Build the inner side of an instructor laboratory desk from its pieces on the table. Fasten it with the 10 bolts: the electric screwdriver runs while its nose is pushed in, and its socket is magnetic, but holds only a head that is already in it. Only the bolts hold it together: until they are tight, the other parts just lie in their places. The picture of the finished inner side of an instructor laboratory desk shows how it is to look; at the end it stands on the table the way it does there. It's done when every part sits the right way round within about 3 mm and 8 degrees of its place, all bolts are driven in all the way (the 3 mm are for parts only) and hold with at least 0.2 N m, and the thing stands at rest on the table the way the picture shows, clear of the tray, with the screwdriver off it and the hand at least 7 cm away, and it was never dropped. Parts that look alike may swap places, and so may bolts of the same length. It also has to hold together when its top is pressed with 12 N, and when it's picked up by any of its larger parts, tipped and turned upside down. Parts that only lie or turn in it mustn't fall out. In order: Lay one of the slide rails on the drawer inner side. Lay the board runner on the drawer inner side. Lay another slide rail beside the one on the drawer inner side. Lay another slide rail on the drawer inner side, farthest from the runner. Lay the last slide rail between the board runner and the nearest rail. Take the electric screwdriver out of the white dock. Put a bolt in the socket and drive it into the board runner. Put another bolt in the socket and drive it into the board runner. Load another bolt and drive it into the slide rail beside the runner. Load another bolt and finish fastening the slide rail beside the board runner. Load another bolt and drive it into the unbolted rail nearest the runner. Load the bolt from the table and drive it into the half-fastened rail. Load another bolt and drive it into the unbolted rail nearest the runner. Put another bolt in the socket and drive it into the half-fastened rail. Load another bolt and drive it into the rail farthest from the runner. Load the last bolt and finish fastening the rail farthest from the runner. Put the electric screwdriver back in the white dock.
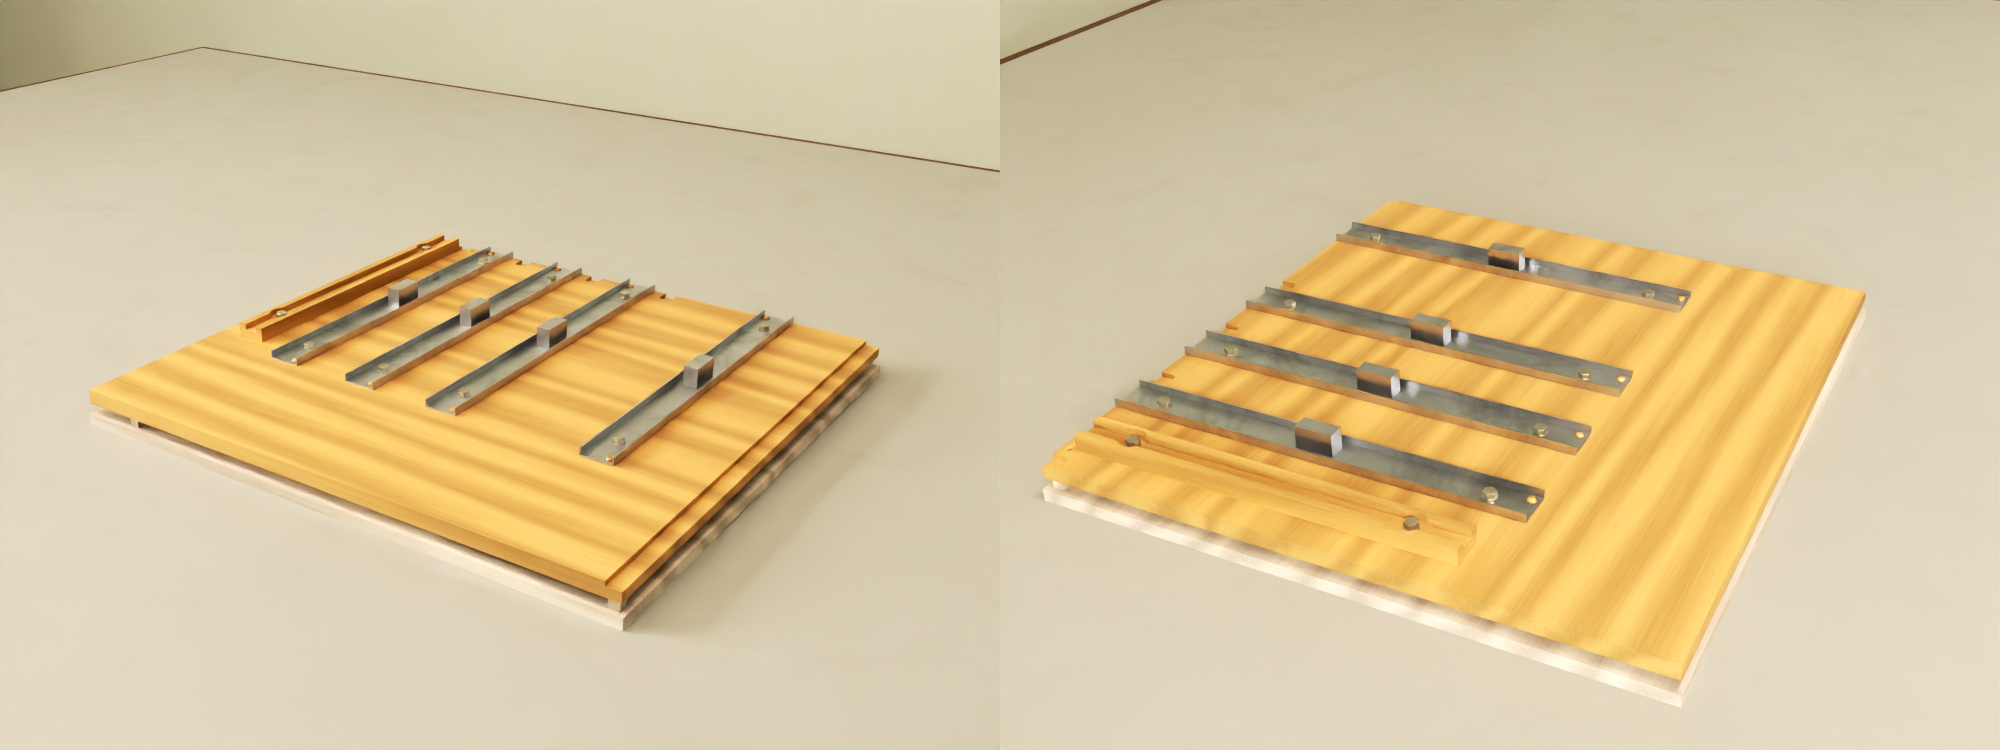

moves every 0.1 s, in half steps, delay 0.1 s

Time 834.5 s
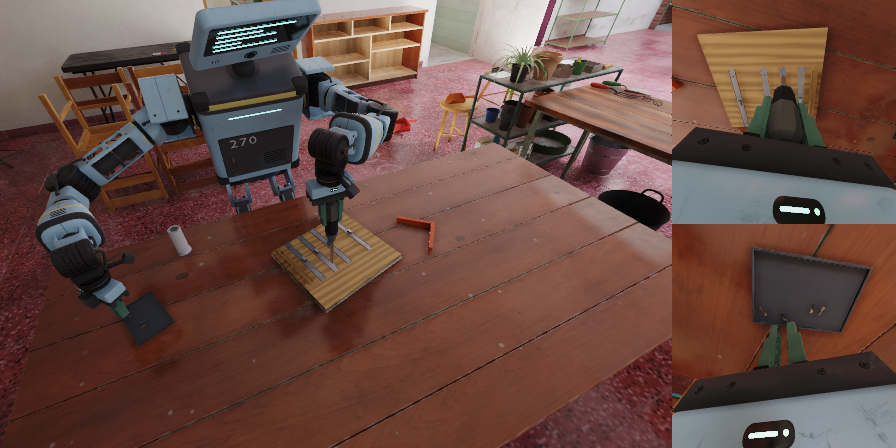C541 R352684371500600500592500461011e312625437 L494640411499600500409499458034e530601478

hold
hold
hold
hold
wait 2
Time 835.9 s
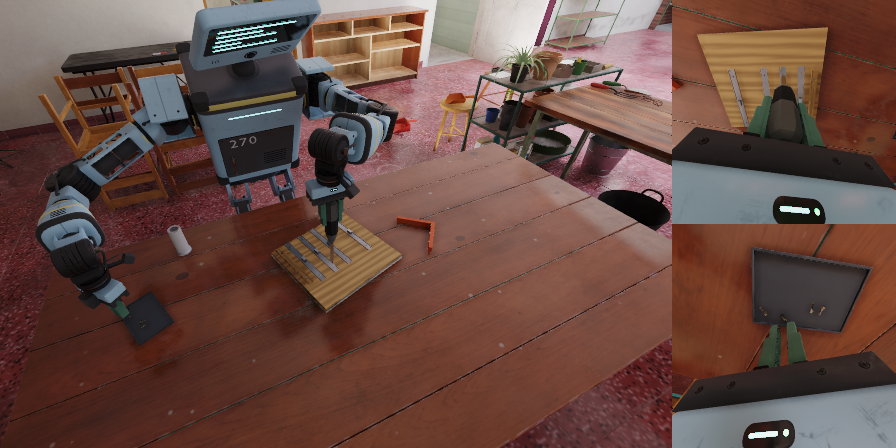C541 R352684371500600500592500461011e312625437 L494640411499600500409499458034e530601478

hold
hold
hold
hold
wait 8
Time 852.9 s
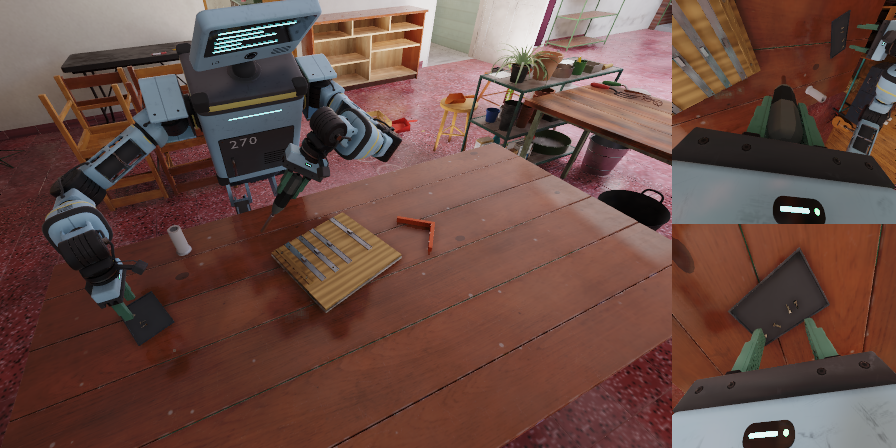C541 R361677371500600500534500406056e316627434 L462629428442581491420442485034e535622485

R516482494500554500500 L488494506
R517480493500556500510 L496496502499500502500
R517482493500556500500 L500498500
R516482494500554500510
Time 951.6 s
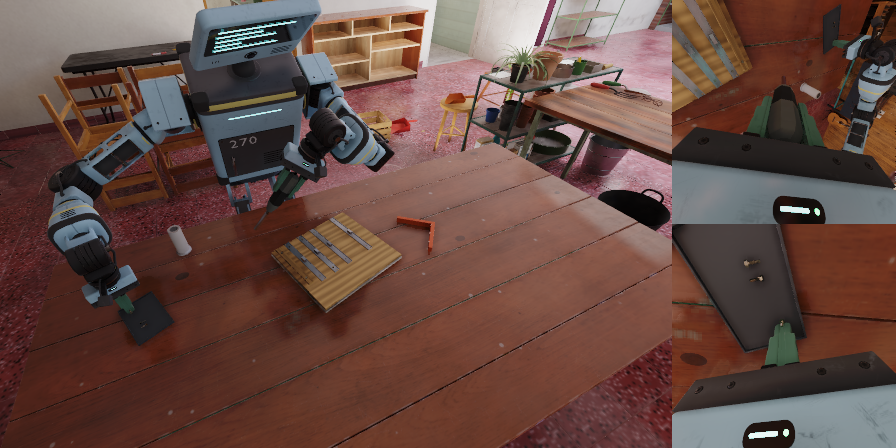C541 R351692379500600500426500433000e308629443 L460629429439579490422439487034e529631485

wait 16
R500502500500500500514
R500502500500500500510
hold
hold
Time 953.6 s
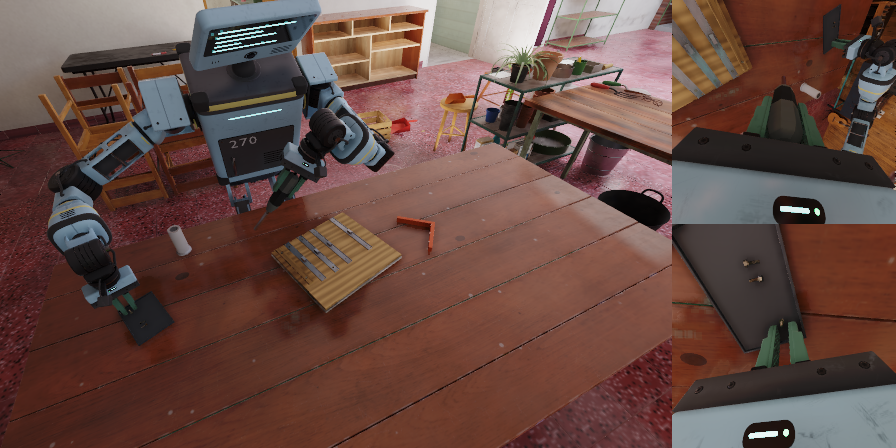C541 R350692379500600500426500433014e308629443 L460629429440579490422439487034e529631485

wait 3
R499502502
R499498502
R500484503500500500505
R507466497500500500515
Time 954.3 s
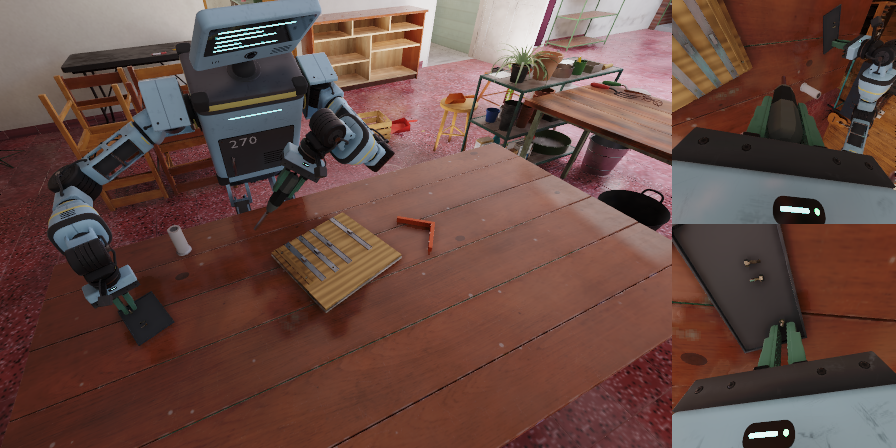C541 R350692380500600500426500433010e307629443 L460629429439579490422439487034e529631485

R517450490500498500500
R530448482500496500522
R540454477
R544460475500496500529
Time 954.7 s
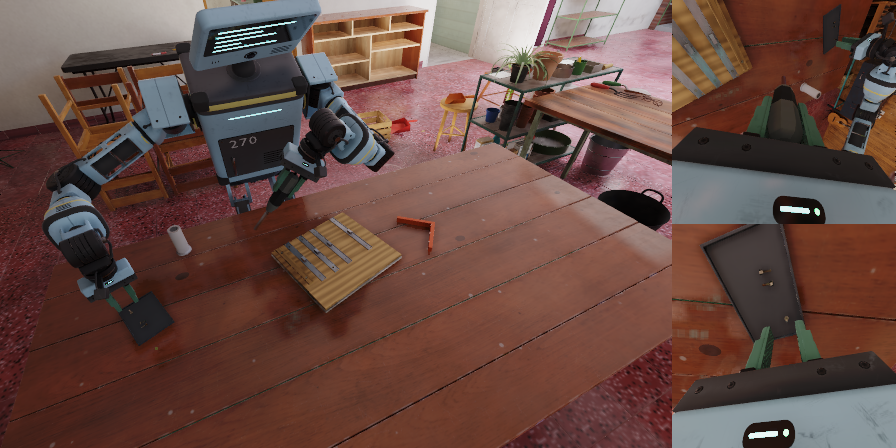C541 R354682378500600500427500432039e309627441 L460628429440579490422439487034e529631485

R544460475500496500500
R544460475500496500529
R546462476500494500500
R543466477500494500518
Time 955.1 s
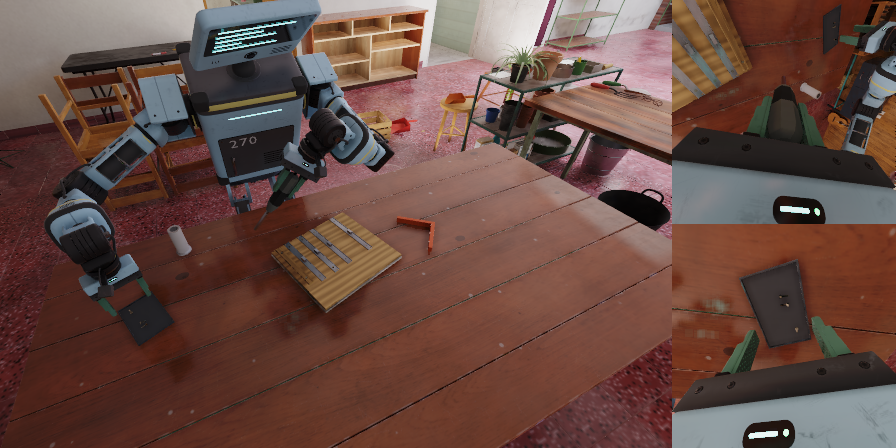C541 R364674372500600500429500430082e318629433 L460629429440579490422439487034e529631485

R531472480
R519482487
R509492494
hold
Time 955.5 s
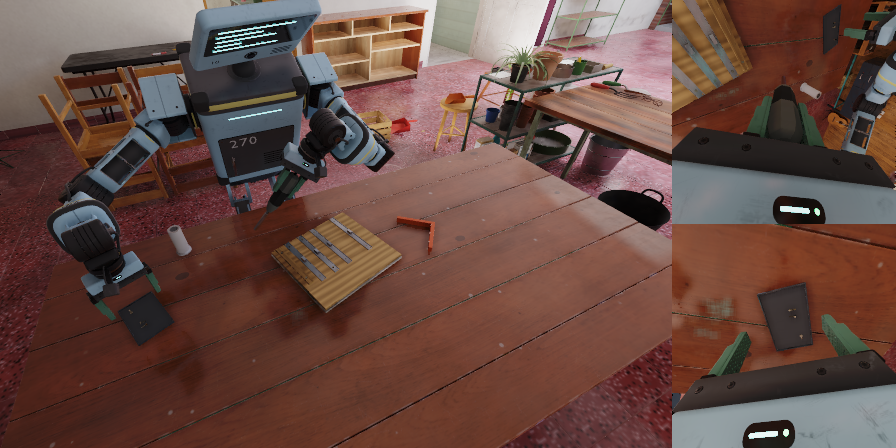C541 R371667368500600500431500428100e325628428 L460629429440579490422439487034e529631485

hold
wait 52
R499500502500498500487
R492502504
R480508511500498500471
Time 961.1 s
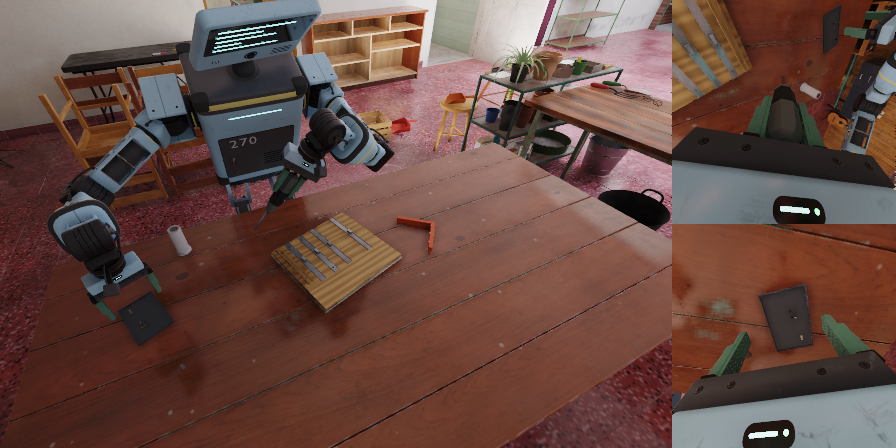C541 R371667368500600500431500427095e326628428 L460629429439579490422439487034e529631485

R466514518500496500500
R455520522500494500472
R452522523500494500500
R456524525500494500472
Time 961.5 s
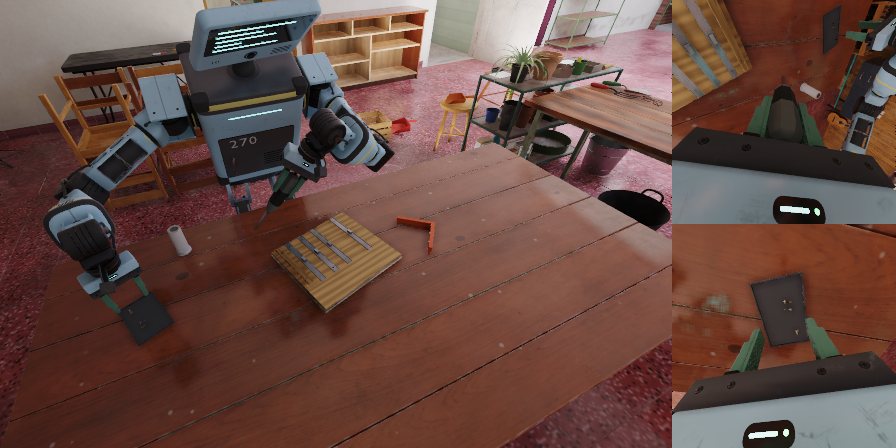C541 R365670371500600500433500425052e319628432 L460629429439579490422439487034e529631485

R454522527500494500500
R453522526500494500479
R457528523500494500500
R463534521500494500500
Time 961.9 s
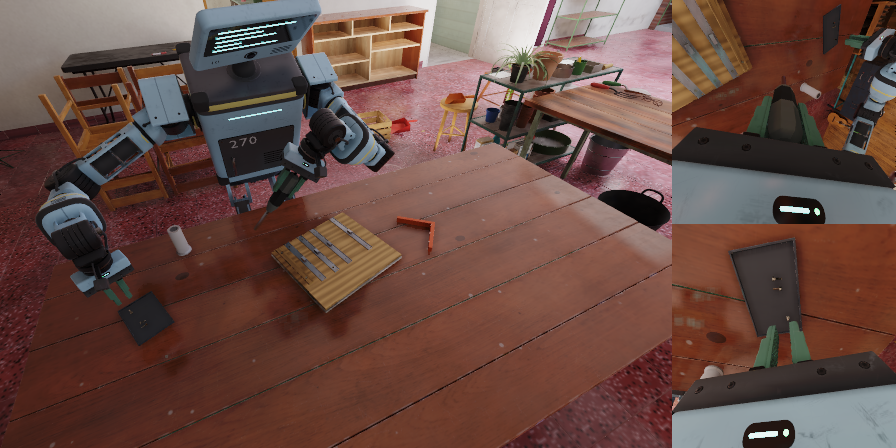C541 R354675377500600499437499422011e309625439 L460629429439579490422439487034e529631485

R475534514
R489530505
R497520500
R500510500500500500503
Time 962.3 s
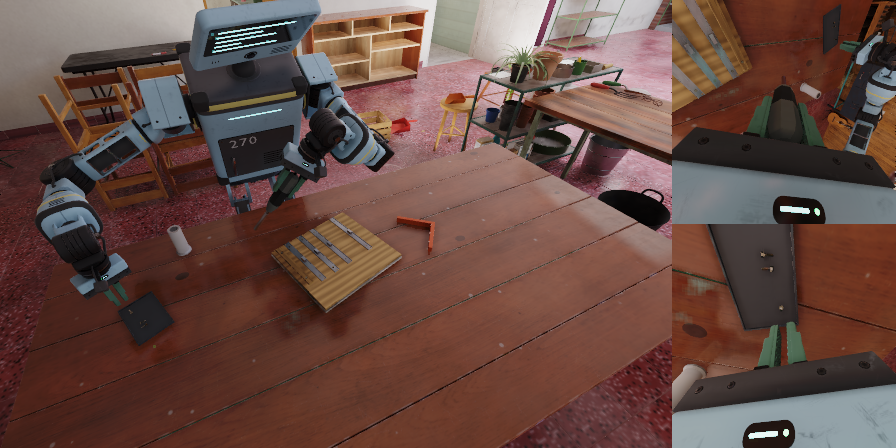C541 R349682380500600499439499421010e305624443 L460629429440579490422439487034e529631485

R500502500500500500503
R500500500500500500496
hold
hold
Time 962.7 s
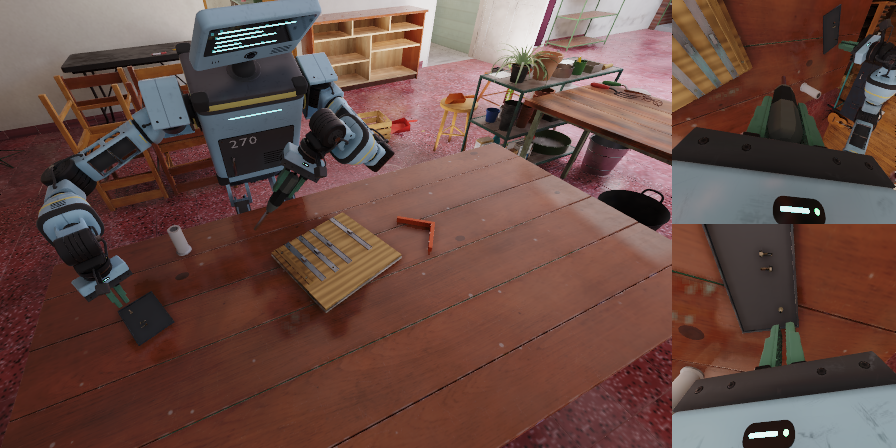C541 R349684380500600500439500421008e305624443 L460629429440579490422439487034e529631485

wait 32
R502500501500502500500
R504508501500510500500
R504516501500520500500
R507520500500530500500
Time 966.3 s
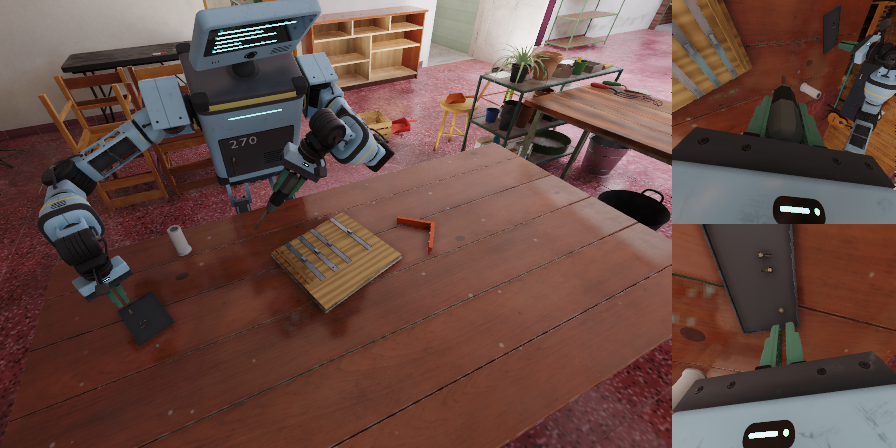C541 R349684380500600499437499423008e306625443 L460629429440579490422439487034e529631485

R507522500500532500500
R506524499500522500500
R503524500500510500500
R500518500
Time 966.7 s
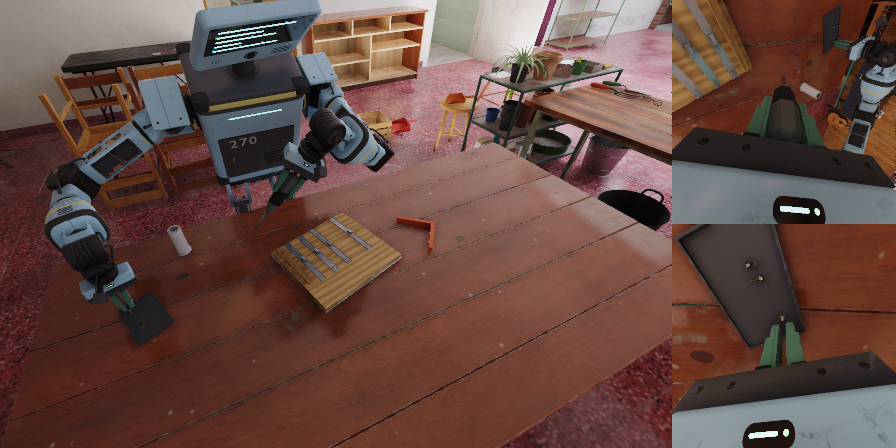C541 R351689379500600500422500437008e307628443 L460629429440579490422439487034e529631485

R500512500
hold
R500500500499500502493
hold
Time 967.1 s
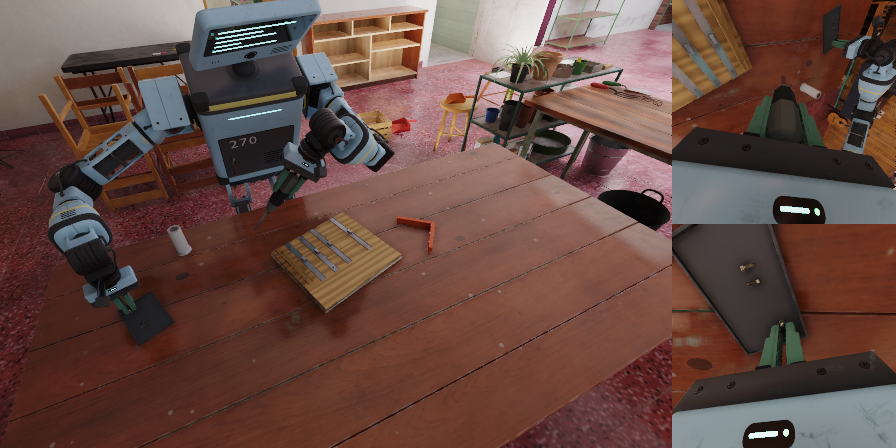C541 R351692379500600500421500438008e308629443 L460629429440579490422439487034e529631485

R500500500500500500500
hold
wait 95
R499498502
R496488502
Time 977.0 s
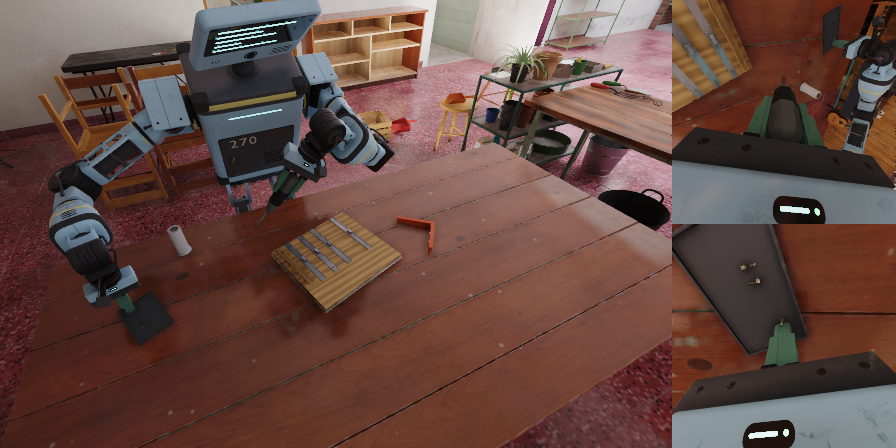C541 R351692379499600499421499438000e308629443 L460629429440579490422439487034e529631485

R496478502500502500500
R497472500500514500500
R500474497500528500500
R500484493500542500500
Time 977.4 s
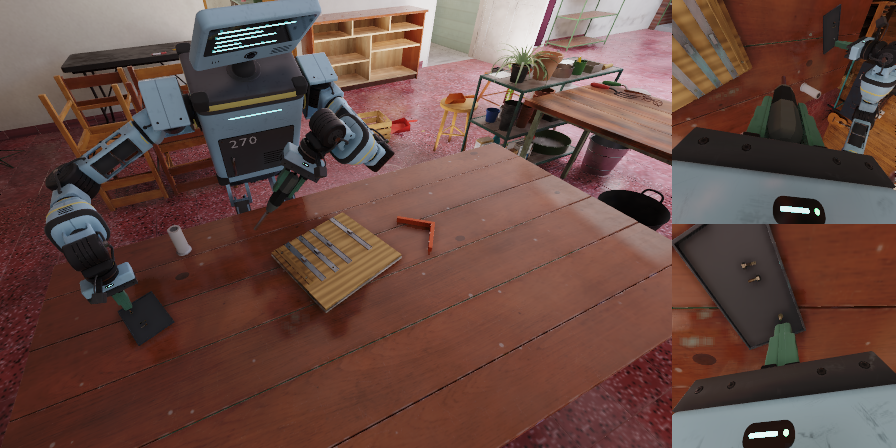C541 R350688380499600499419499442000e307627443 L460629429439579490422439487034e529631485

R500494490500552500500
R499500487500556500500
R499500487500558500500
R500500490500558500500
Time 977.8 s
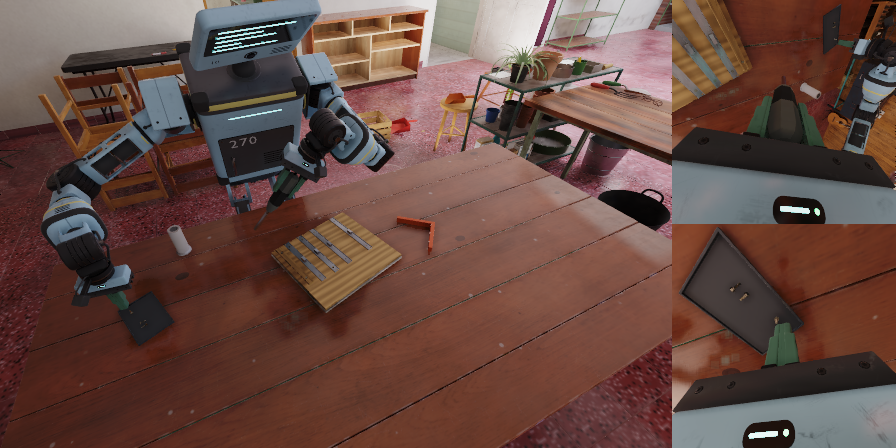C541 R350686378499600500403499475000e308628442 L460629429440579490422439487034e529631485

R500498490500556500500
R501498488500556500500
R501500488500558500500
R500502490500558500500
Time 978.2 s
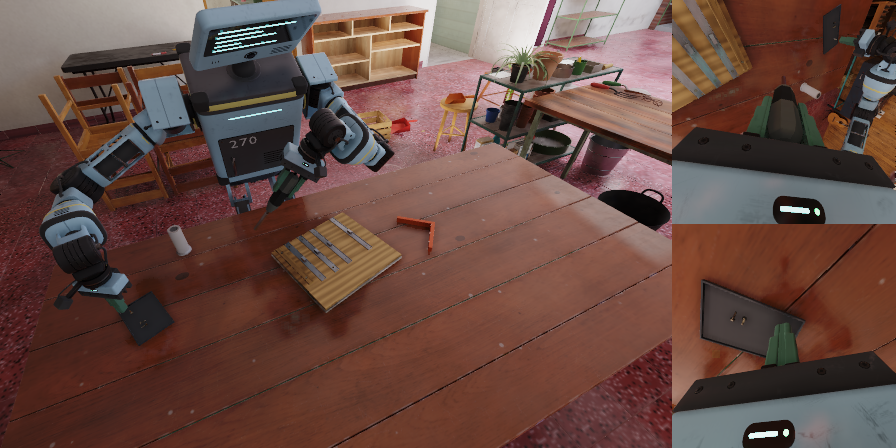C541 R350686375500600500402500519000e310630441 L460629429440579490422439487034e529631485

R500502490500554500500
R500510493500538500500
R503518500499522502500
R504516505499510502500
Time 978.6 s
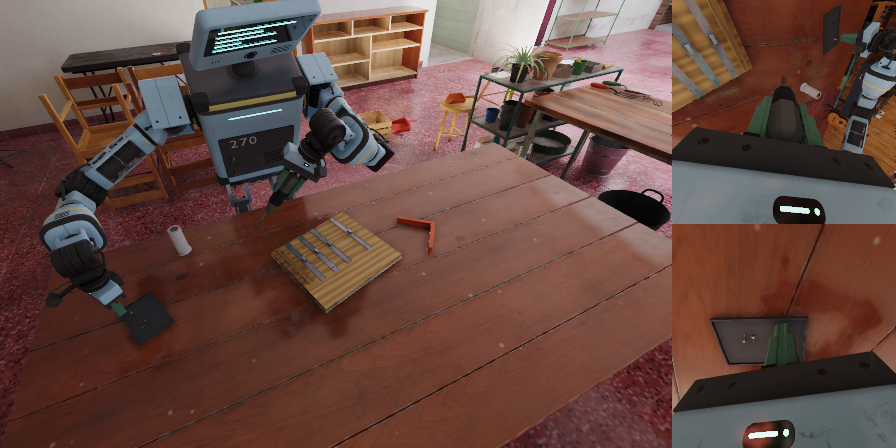C541 R350687373500600500416500554000e312632440 L460629429440579490422439487034e529631485

R504510508500504500500
R504504508
R504500508
R504500508
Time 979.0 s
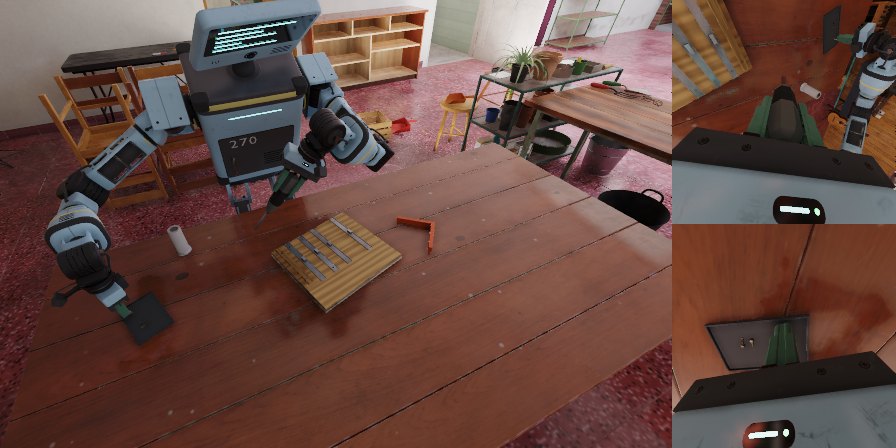C541 R351689374500600500419500559000e312633441 L460629429439579490422439487034e529631485

R506500509
R506498509
R506492509500498500514
R510482514500500500507
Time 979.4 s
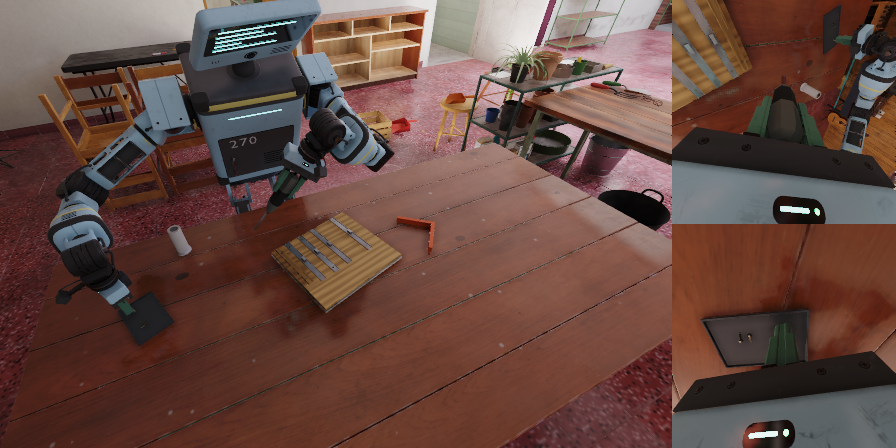C541 R352689376500600500419500559000e312633442 L460629429439579490422439487034e529631485

R515474520500500500503
R517478524
R516486523
R508492513
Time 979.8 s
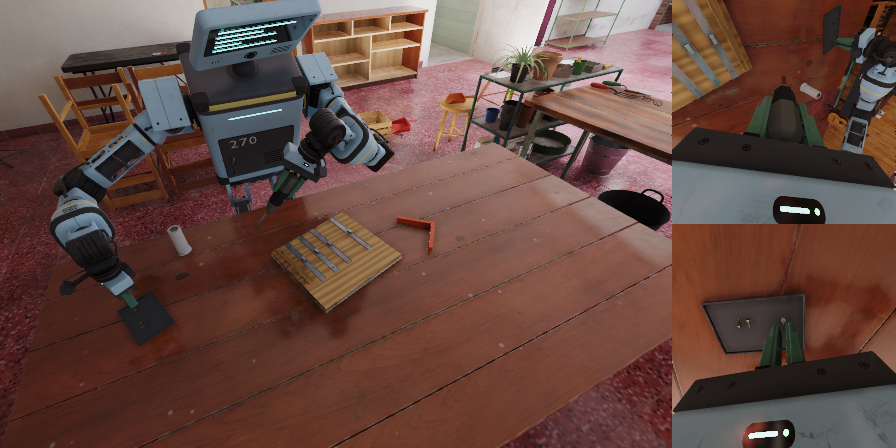C541 R355685380500600500419500558008e310631442 L460629429439579490422439487034e529631485

hold
hold
hold
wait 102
R498502499501504498500
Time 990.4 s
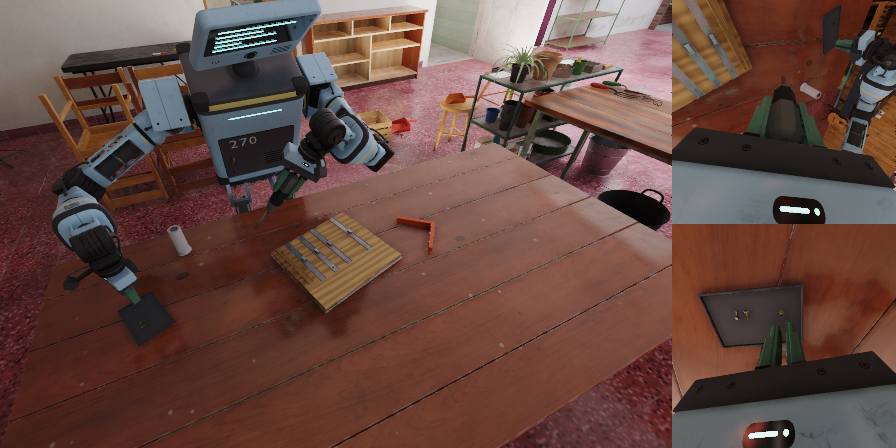C541 R356684382500600500419500558008e309631443 L460629429440579490422439487034e529631485

R496506495505512493500
R492510490509518491500
R489512488512524489500
R490512486512526489500
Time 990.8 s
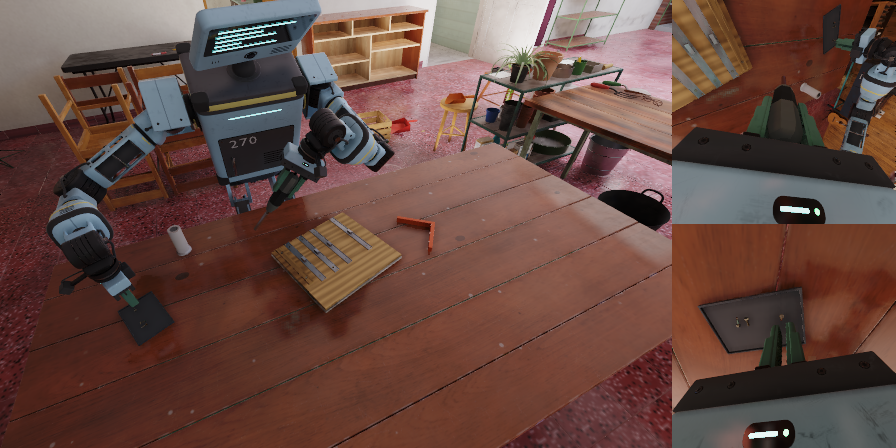C541 R355685380505600505425500566008e310632442 L460629429440579490422439487034e529631485

R492512487512524489500
R492512490509516491500
R496514495503508495500
R498516499
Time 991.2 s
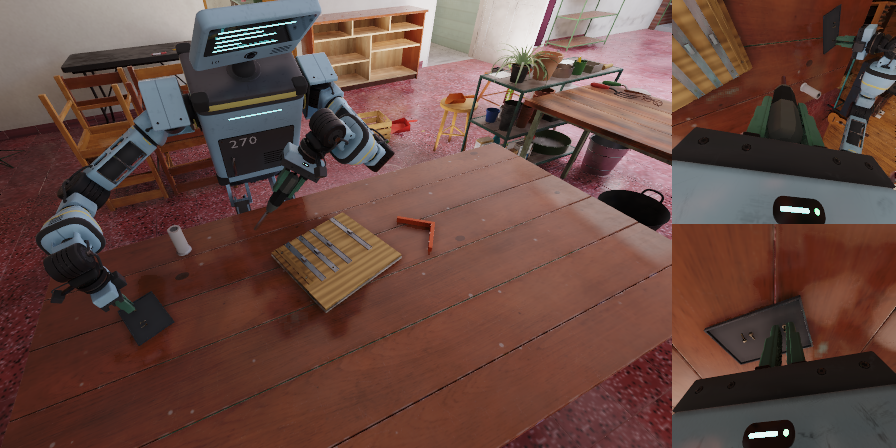C541 R353688378513598511436500577008e312634441 L460629429440579490422439487034e529631485

R500514500
R499510502
hold
R500500500500500500492
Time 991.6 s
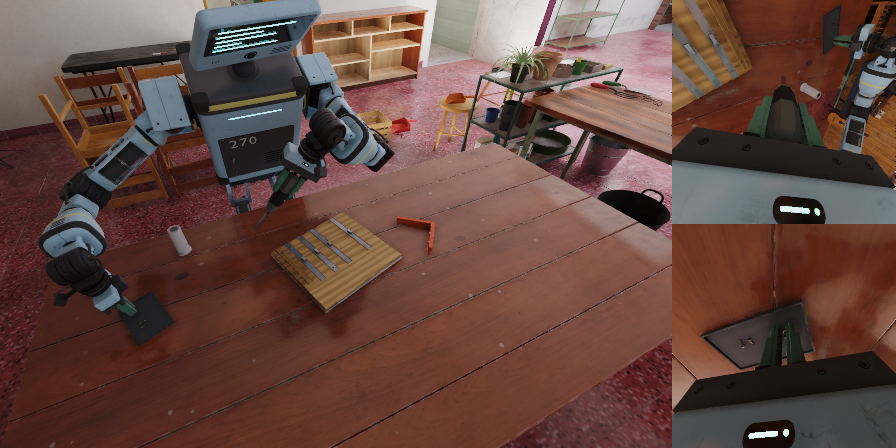C541 R353691378514598511436500577008e313635441 L460629429439579490422439487034e529631485

R500500500
hold
hold
hold
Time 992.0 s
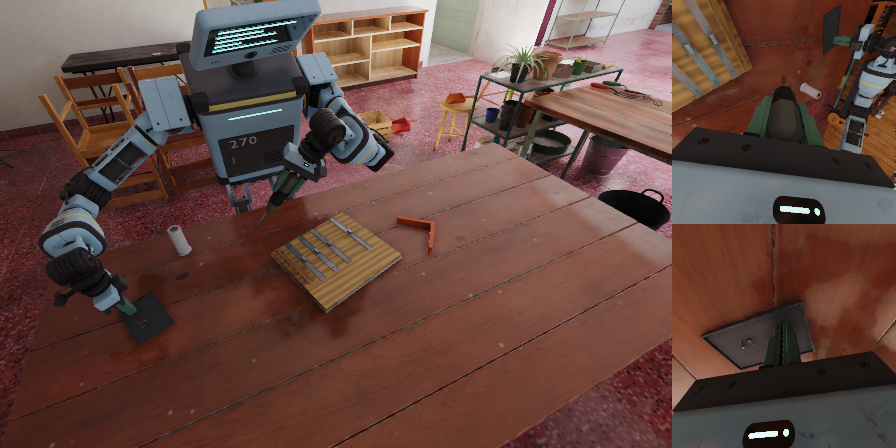C541 R353691378514598511436500577002e313635441 L460629429439579490422439487034e529631485

hold
hold
hold
hold
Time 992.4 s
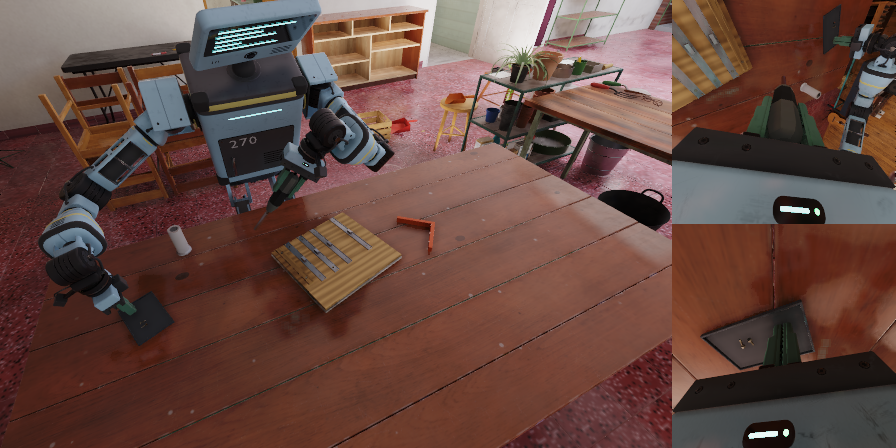C541 R353691378514598511436500577002e313635441 L460629429439579490422439487034e529631485

Re495488497
hold
R500498500498500503500
R501492498494500508500
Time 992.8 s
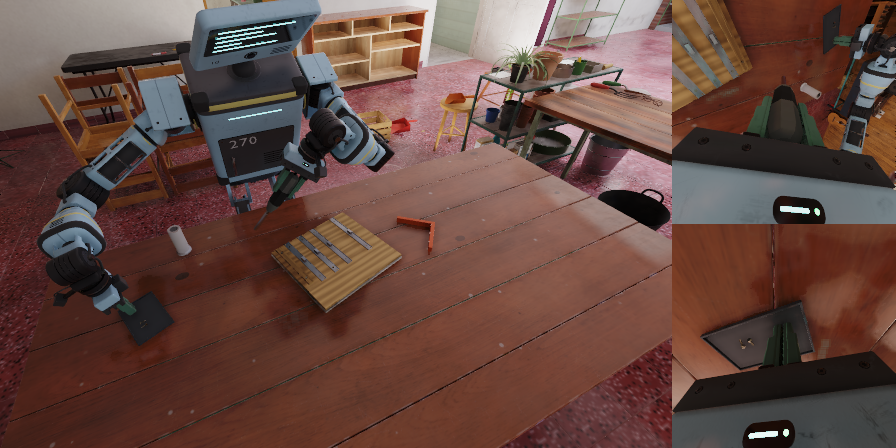C541 R353691378513599511436500577002e312633441 L460629429440579490422439487034e529631485

R501488498488500514500
R500490497482500522500
R500494497479500527500
R502496497478500528500
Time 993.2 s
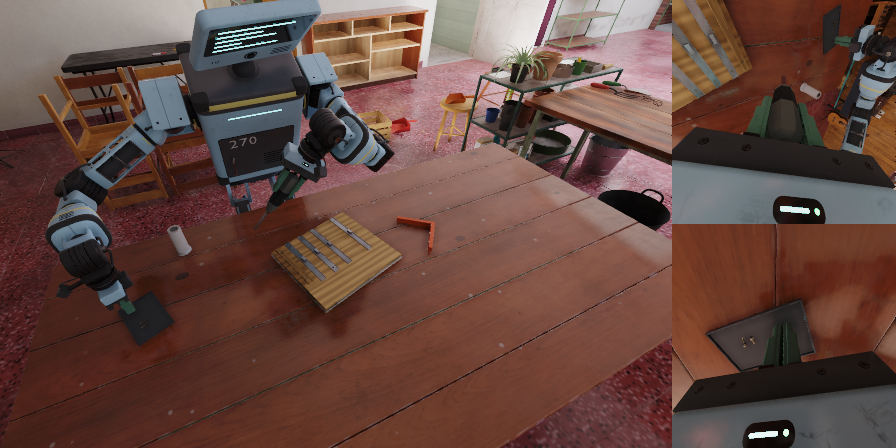C541 R353689377500600501436500577002e311632441 L460629429440579490422439487034e529631485

R502496497478500528500
R501498498476500527500
R502498501476500527500
R500500503478500528500
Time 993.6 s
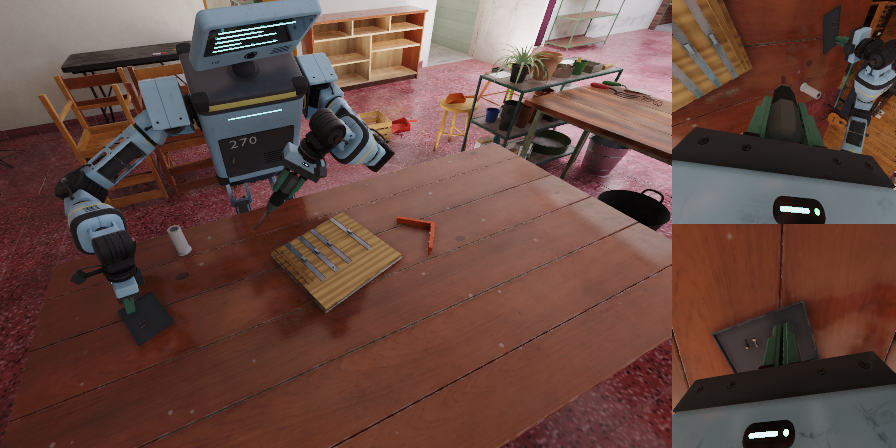C541 R354688377479596483437500577002e311632441 L460629429440579490422439487034e529631485

R502500501478500528500
R502500501478500528500
R503500502479500527500
R503502502477500526500e517508490
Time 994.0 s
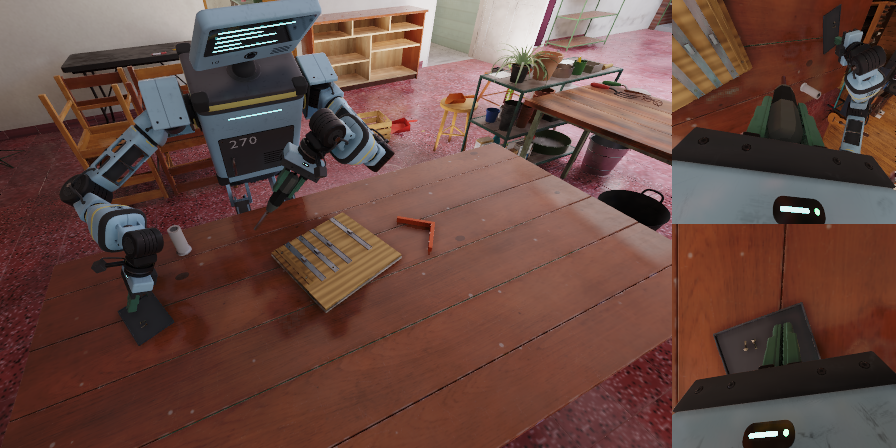C541 R354688377459585467437499577002e314635441 L460629429440579490422439487034e529631485

R502502501480500522500
R502504501488500514500e510498490
R502506501495500507500
hold
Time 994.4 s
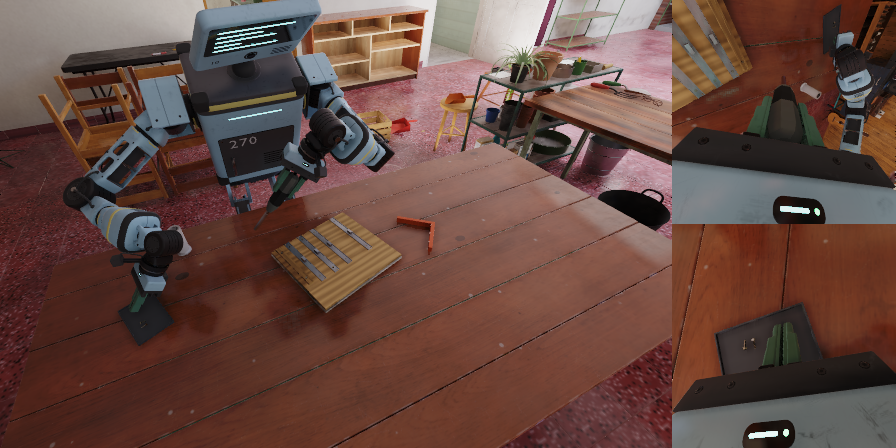C541 R355689377448575458437500577002e317637439 L460629429440579490422439487034e529631485

R499502502500500500514
R499500502500500500510
R500500500
hold
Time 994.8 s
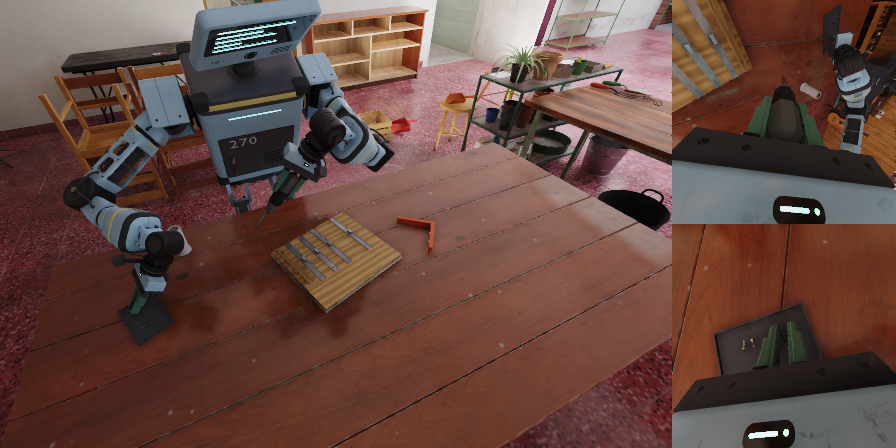C541 R354689377448574457437500577012e317636439 L460629429440579490422439487034e529631485

hold
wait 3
R502494501
R504482505501500498500e497480490
R505476506503500495500
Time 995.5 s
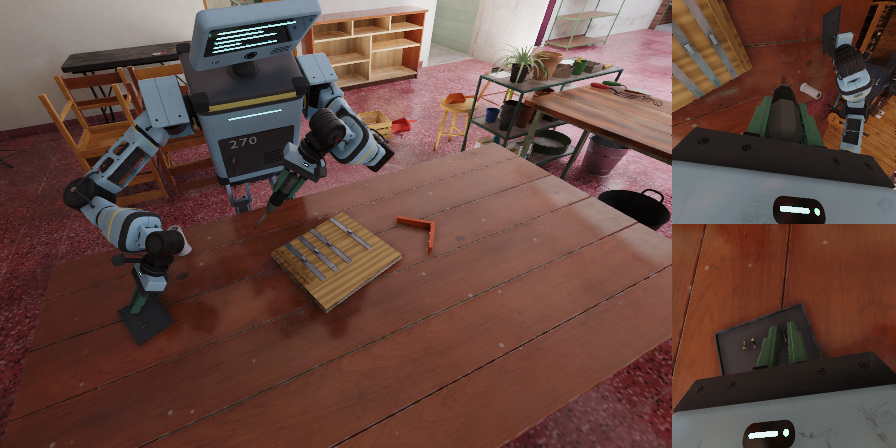C541 R355688378448574458437500577012e317636439 L460629429439579490422439487034e529631485

R507482505512500486500
R505492503519500479503e486476500
R505496503521500473500
R504500505521500473495
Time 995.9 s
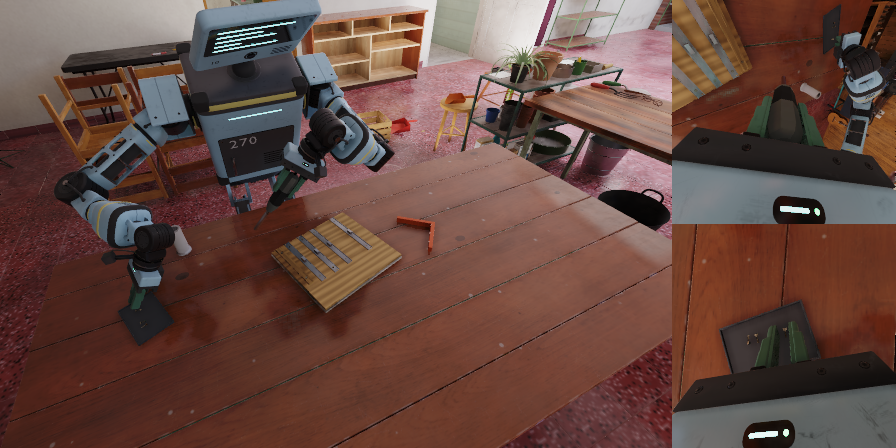C541 R356685378457584465437500577015e315631437 L460628429439579490422439487034e529631485

R505500506523500474500
R507498505521500473500
R507498505521500473500
R505498506524500473500
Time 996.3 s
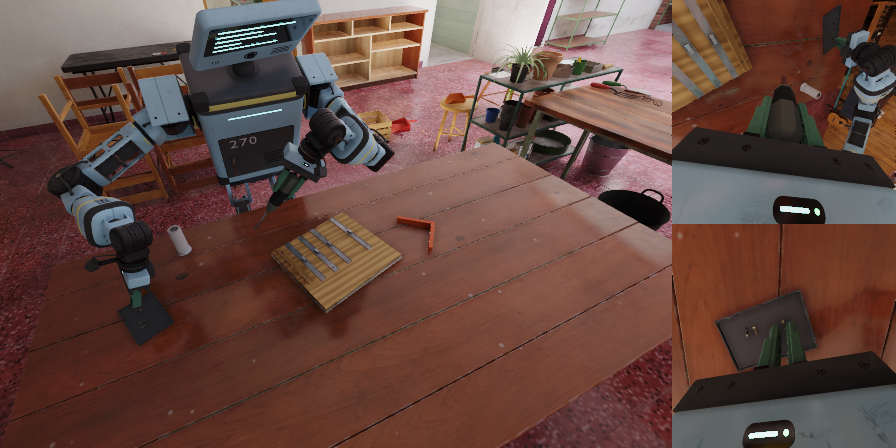C541 R358685380476595480436500577010e311627439 L460629429439579490422439487034e529631485

R505496506522500472500
R505496503520500475500
R503496502517500480500
R503496502511500484500
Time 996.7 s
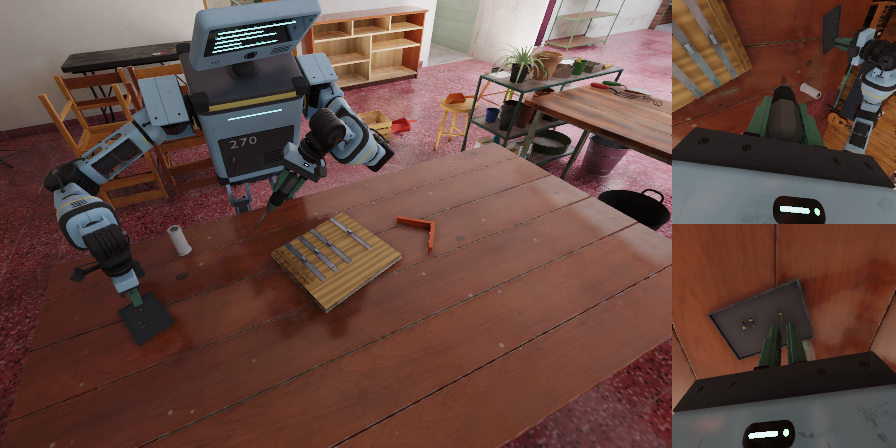C541 R359684381495600496436500577010e309626440 L460629429440579490422439487034e529631485

R502498501
hold
hold
hold
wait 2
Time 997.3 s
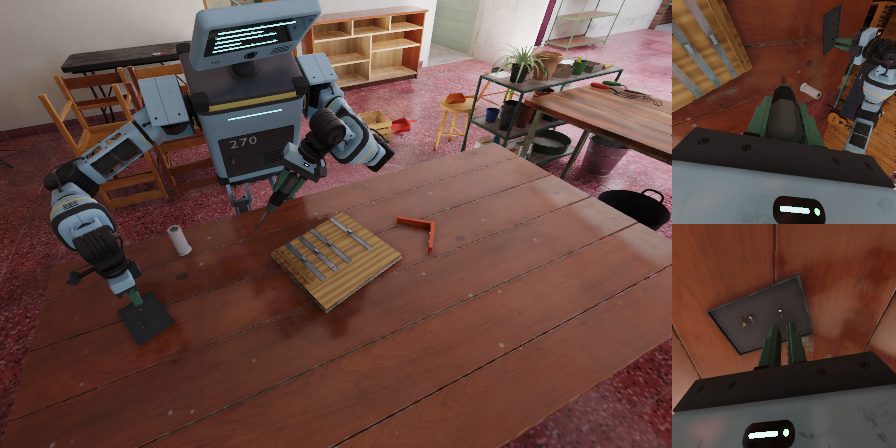C541 R359684381500600500436500577010e309625440 L460629429440579490422439487034e529631485

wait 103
R500504500502502501503
R500512497502506501503
R498520496500508500496
R496526495500510500500
R498528496500508500500
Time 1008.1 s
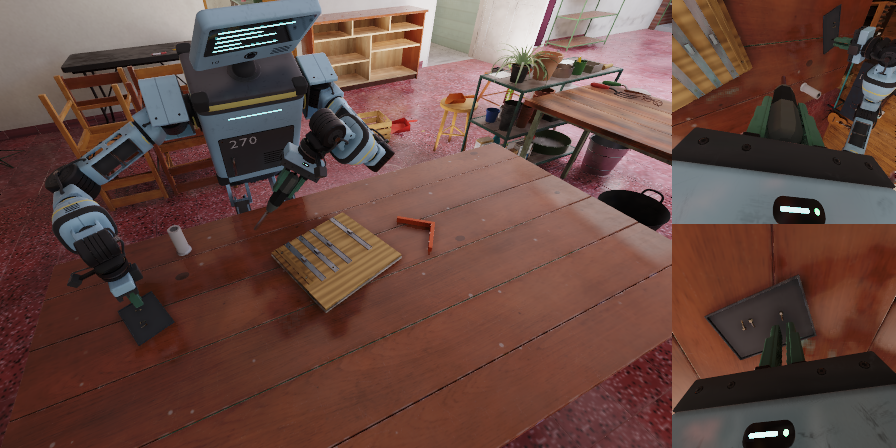C541 R359686380500600500439499580008e310626440 L460629429440579490422439487034e529631485

R500524497
R500516500
R500510500
R500508500
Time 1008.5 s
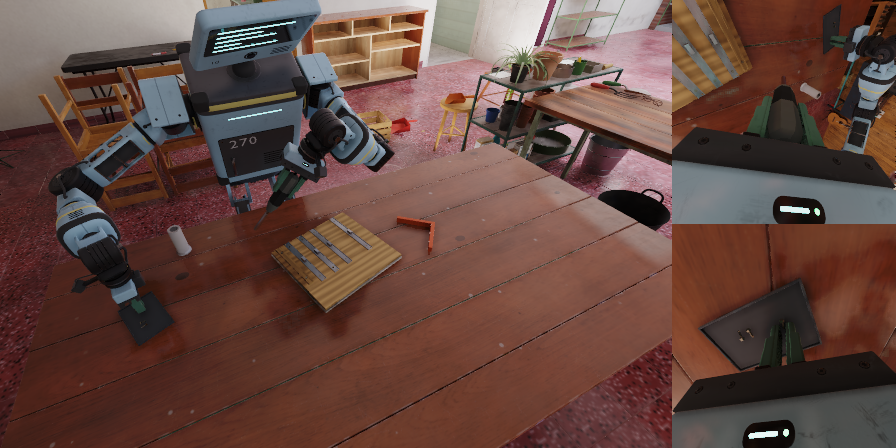C541 R358691380499600501442499582008e311629440 L460629429440579490422439487034e529631485

hold
R500502500500500500493
hold
R499502502
